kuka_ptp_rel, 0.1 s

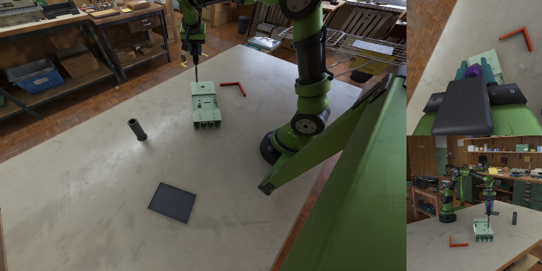R joints -5 28 5 74 -53 77 48, 541 -11 250, 32 -38 -87, -77 -64 0, 31. Camera 31 449 536, 41 -41 -81, -71 -71 0

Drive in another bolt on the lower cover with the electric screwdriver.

PTP_REL {A1 0.11, A2 0.16, A3 -0.04, A4 -0.18, A5 0.06, A6 -0.07, A7 -0.13}
GRIP(0.0)
